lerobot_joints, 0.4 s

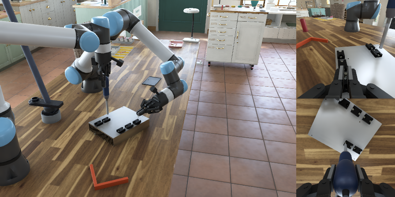R joints 40 -1 103 101 90 40, 335 -9 264, 0 -1 -100, 0 -100 1, 34. L joints 9 40 88 62 34 21, 506 16 103, -63 -74 -24, -77 64 0, 6. Camera 802 -1122 781, -20 87 -46, 97 22 0
{"right_j1.pos": 40.4, "right_j2.pos": -0.7, "right_j3.pos": 102.8, "right_j4.pos": 101.4, "right_j5.pos": 89.7, "right_j6.pos": 40.2, "right_grip.pos": 40, "left_j1.pos": 8.7, "left_j2.pos": 39.9, "left_j3.pos": 87.6, "left_j4.pos": 62.0, "left_j5.pos": 34.3, "left_j6.pos": 21.2, "left_grip.pos": 7}

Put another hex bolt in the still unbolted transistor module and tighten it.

{"right_j1.pos": 40.3, "right_j2.pos": -0.7, "right_j3.pos": 102.7, "right_j4.pos": 101.3, "right_j5.pos": 89.7, "right_j6.pos": 40.2, "right_grip.pos": 28, "left_j1.pos": 9.4, "left_j2.pos": 40.7, "left_j3.pos": 88.2, "left_j4.pos": 62.8, "left_j5.pos": 33.0, "left_j6.pos": 20.5, "left_grip.pos": 4}
